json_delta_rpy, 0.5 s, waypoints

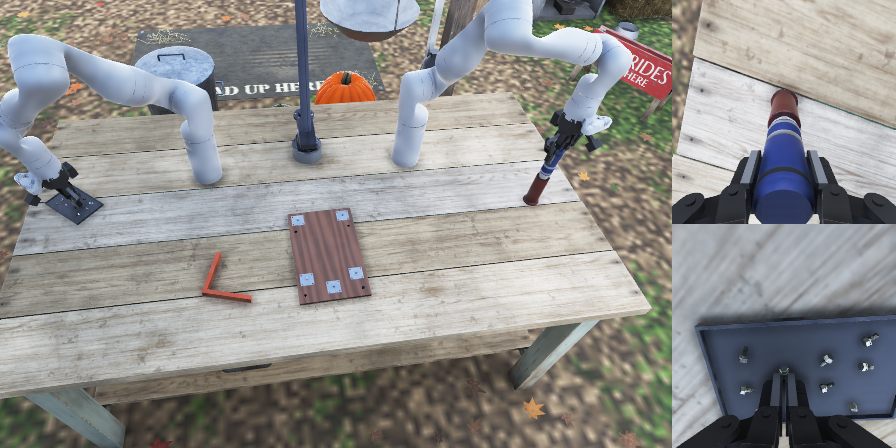R 156 -711 789, -9 9 -99, -70 -71 0, 2. L 296 688 959, -1 0 -100, 34 -94 0, 34. Camera 1171 -114 1844, -61 12 -78, 15 99 3

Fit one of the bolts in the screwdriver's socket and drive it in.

{"right": {"position": {"x": 12.9, "y": 18.3, "z": 40.0}, "rotation": {"roll": 2.9, "pitch": -0.5, "yaw": 7.4}, "grip": 0.00}, "left": {"position": {"x": 0.0, "y": 0.0, "z": 50.0}, "rotation": {"roll": -0.1, "pitch": 0.0, "yaw": -0.5}, "grip": 0.01}}
